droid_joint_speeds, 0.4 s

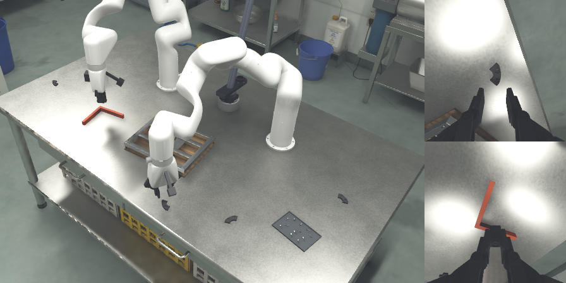R joints 74 -28 -78 142 -36 50 -102, 446 -365 877, 1 0 -100, 82 57 1, 17. L joints 61 57 -65 93 55 68 46, 635 189 831, 0 0 -100, 89 -45 0, 37. Camera 1370 960 1989, -60 -46 -66, -63 78 3

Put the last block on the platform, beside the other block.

[0.29, -0.04, 0.26, 0.12, -0.01, 0.02, -0.08, 0.90, -0.03, 0.02, 0.01, -0.03, 0.00, 0.01, 0.02, 0.58]
